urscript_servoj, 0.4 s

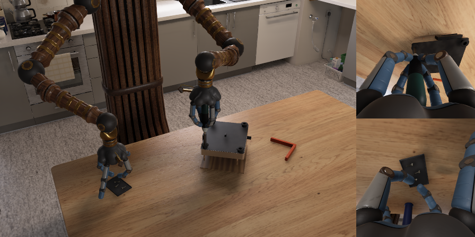R joints 62 64 -111 92 62 -72 171, 623 -356 817, -1 0 -100, -67 -75 0, 15, tips 0 -17 163, 144 0 159, 0 18 163, -146 0 158. L joints 26 54 -71 91 53 -105 53, 699 53 1016, 0 0 -100, -100 2 0, 25, tips 0 22 178, 23 -1 178, 0 -23 178, -22 -1 178. Torso joints 487. Base. Camera 1850 -609 1832, -78 36 -51, 44 90 -4
servoj([1.0878, 1.1102, -1.9449, 1.6023, 1.0739, -1.2488, 2.9828]) # right
rq_move(235) # right
set_thumb([0.000, -0.017, 0.163]) # right
set_index([0.144, 0.000, 0.159]) # right
set_middle([0.000, 0.018, 0.163]) # right
set_ring([-0.146, 0.000, 0.158]) # right
servoj([0.4469, 0.9492, -1.2475, 1.5932, 0.9299, -1.8407, 0.9331]) # left
rq_move(222) # left
set_thumb([0.000, 0.022, 0.178]) # left
set_index([0.023, -0.001, 0.178]) # left
set_middle([0.000, -0.023, 0.178]) # left
set_ring([-0.022, -0.001, 0.178]) # left
set_torso([0.487])
set_base([0.000, 0.000, 0.0000])

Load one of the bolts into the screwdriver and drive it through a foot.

set_thumb([0.000, -0.018, 0.162]) # right
set_index([0.146, 0.000, 0.158]) # right
set_middle([0.000, 0.018, 0.162]) # right
servoj([0.4415, 0.9542, -1.2454, 1.5879, 0.9359, -1.8514, 0.9354]) # left
rq_move(242) # left
set_thumb([0.001, 0.001, 0.165]) # left
set_index([-0.012, -0.003, 0.154]) # left
set_middle([0.000, 0.013, 0.154]) # left
set_ring([0.012, -0.001, 0.155]) # left
set_base([0.000, 0.000, -0.0003])
